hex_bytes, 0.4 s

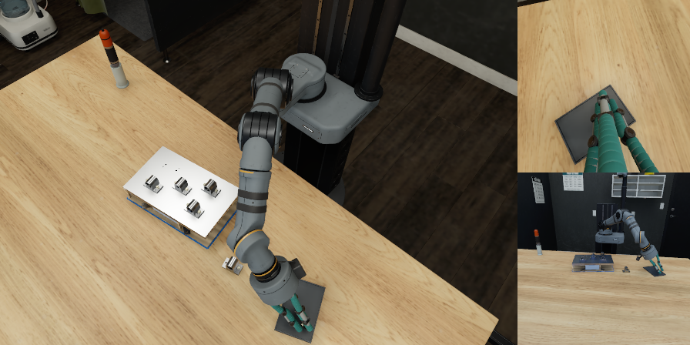R 112 1055 266, 46 81 -37, -24 -29 -93, 17. Base. Camera 1080, 0 83 56, 100 0 0

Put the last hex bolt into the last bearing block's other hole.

7E97F7823800800800E50800800800
